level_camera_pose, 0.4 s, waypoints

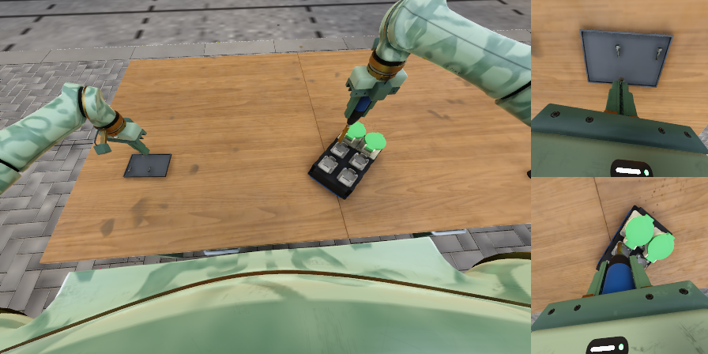R 259 366 394, 0 100 2, 100 0 9, 36. L -425 508 363, 5 100 4, -99 5 16, 3. Base. Camera 560, 0 89 45, 100 0 0
R565592349500600502600500509036 L394627341505600504401505516003 B500500500

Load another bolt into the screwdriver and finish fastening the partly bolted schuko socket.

R560582349500600501600500509026 L406625341523597508425512565000 B500501500
